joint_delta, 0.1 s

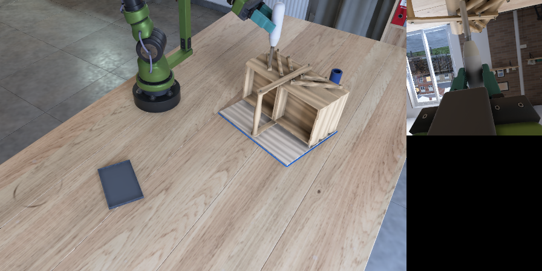R joints -30 -20 16 136 -91 46 -89, 337 161 1076, 92 -2 -40, 1 100 -1, 33. Camera 708 -728 1533, -41 59 -69, 82 57 1

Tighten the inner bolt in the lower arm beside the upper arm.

R500504498505496491517467
